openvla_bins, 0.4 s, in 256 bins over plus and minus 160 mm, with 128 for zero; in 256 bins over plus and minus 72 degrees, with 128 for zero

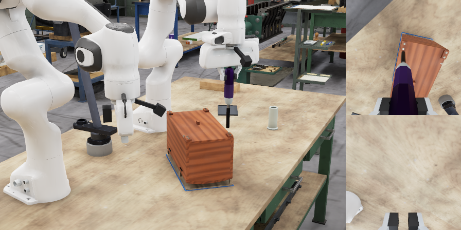R -125 54 1288, 1 95 31, 15 31 -94, 11. L 180 -125 1589, 0 95 32, -91 14 -40, 28. Camera 757, -1 -95 -32

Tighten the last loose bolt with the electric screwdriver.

128 128 128 128 128 128 35 130 134 127 128 128 128 1
